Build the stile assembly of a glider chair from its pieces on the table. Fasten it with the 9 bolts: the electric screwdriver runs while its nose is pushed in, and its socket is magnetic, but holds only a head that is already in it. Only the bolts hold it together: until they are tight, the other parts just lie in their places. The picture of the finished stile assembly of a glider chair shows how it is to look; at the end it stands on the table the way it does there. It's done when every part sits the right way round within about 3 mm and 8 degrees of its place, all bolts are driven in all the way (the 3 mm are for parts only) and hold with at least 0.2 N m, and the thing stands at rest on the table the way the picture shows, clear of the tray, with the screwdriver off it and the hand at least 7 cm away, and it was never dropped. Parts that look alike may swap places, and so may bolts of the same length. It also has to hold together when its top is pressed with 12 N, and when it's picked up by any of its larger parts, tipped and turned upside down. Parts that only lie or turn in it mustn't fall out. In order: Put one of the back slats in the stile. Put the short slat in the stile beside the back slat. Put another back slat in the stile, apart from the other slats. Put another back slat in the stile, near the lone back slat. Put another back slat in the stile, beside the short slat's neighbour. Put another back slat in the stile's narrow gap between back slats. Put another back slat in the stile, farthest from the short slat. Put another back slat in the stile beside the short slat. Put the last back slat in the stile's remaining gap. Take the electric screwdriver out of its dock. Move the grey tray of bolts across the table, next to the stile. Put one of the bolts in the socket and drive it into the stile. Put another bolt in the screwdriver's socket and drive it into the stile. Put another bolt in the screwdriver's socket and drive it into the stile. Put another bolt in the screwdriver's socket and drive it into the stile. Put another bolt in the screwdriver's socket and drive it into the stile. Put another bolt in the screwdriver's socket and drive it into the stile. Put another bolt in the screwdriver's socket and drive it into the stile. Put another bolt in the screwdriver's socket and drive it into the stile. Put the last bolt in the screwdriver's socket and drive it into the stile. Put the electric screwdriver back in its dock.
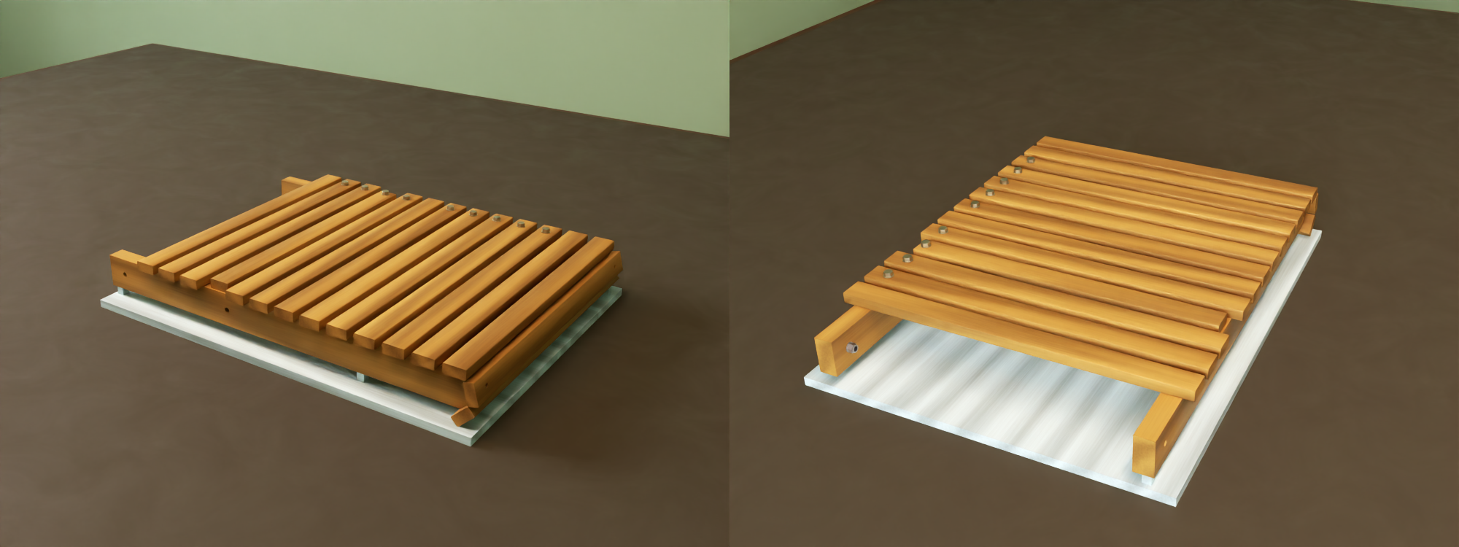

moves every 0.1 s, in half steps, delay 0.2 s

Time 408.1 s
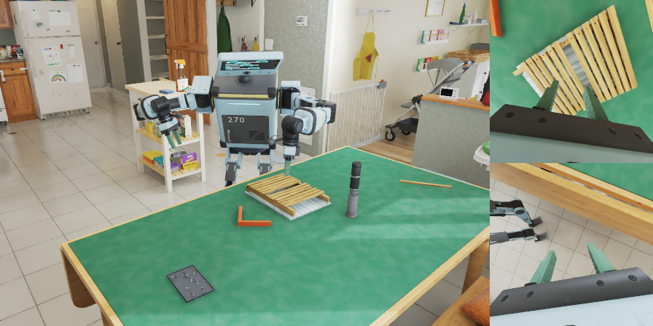C522 R414659698533594491474499403060e358632766 L544668636493600501508500600047e595616697

L589512545498440496503
L591514543496438498500
L591514541496438498503
L589512541496438500500
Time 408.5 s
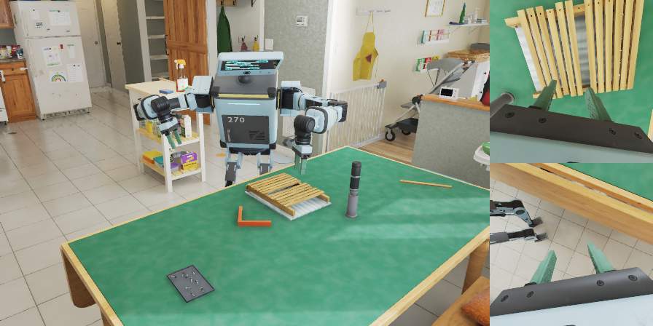C522 R414659698533594491474499403060e358632766 L561670644495600496469502595054e612617706

L587512542496438500504
L589510545494436502500
L589510543494438502503
L591512543494438502500
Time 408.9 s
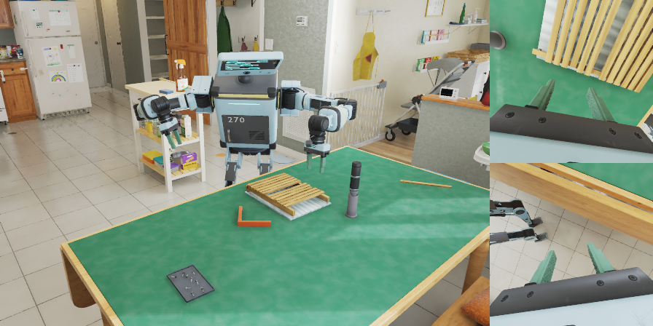C522 R414659698533594491474499403060e358632766 L583674654499600490425506566061e630618724

L589514543494438504504
L587512542494438504500
L589512545492438503503
L589510543490438505500
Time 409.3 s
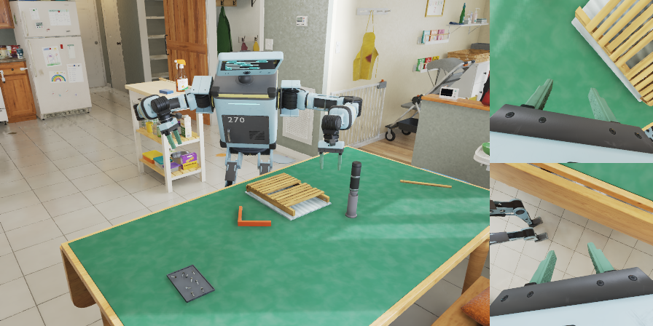C522 R414659698533594491474499403060e358632766 L600676663502599486405507531068e637619737

L591510545491440507504
L591510543491440507500
L591512541489440507503
L593512541489440507500e509498573
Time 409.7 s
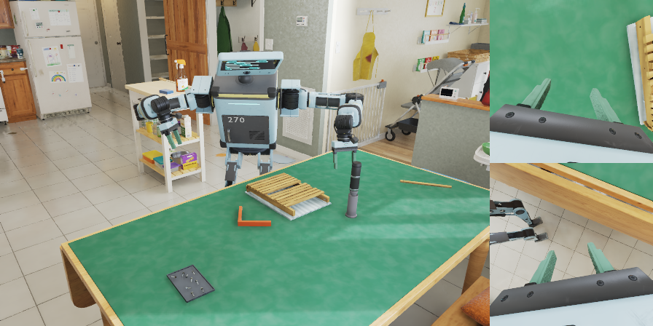C522 R414659698533594491474499403060e358632766 L619678672506598481401503484075e643618754

Re500500500 L593510543489440509504
L591508543487440509500e503500564
Re500494502 L589508541487440509503
L591514543487440511500e498506554
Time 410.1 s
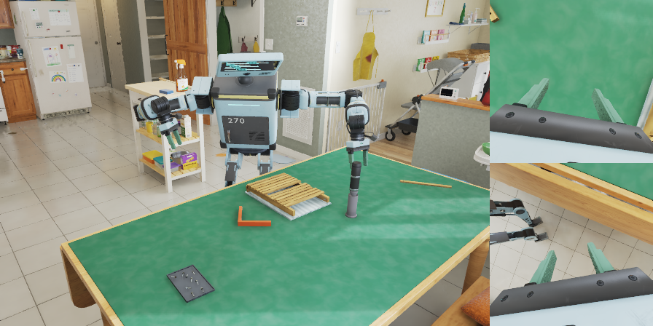C522 R414660698533594491474500403060e358633765 L639681682509597477419494442082e645616770

Re500494502 L593510541485440513504
L591516545485440513500e497508546
L589510543485440513503
L587514542485442513500
